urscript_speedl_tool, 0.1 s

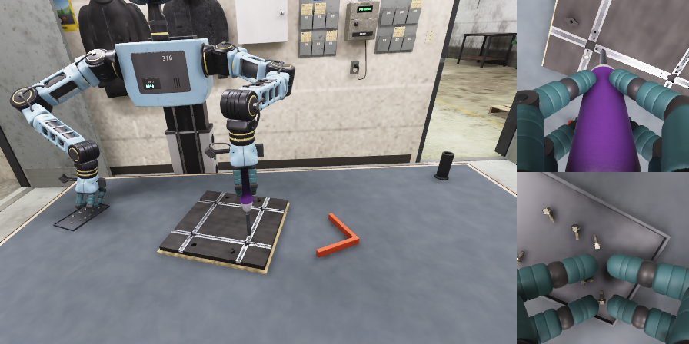R -629 538 817, -19 98 -2, -10 0 99, 5, tips 19 -11 109, 19 11 109, -19 11 109, -19 -11 109. L -51 364 607, -1 100 0, -9 -1 100, 9, tips 20 13 129, 19 -13 129, -19 -9 129, -19 10 129. Base. Camera 548, -2 46 89, 100 5 0

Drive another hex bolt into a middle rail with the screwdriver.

speedl(in_tool([-0.005, 0.002, 0.025, 0.00, 0.00, 0.00]), a=5) # right
rq_move(244) # right
set_thumb([0.000, 0.000, 0.000]) # right
set_index([0.000, 0.000, 0.000]) # right
set_middle([0.000, 0.000, 0.000]) # right
set_ring([0.000, 0.000, 0.000]) # right
speedl(in_tool([0.000, 0.007, 0.021, 0.00, 0.00, 0.00]), a=5) # left
rq_move(255) # left
set_thumb([0.000, 0.000, 0.000]) # left
set_index([0.000, 0.000, 0.000]) # left
set_middle([0.000, 0.000, 0.000]) # left
set_ring([0.000, 0.000, 0.000]) # left
set_base([0.000, 0.000, 0.00])
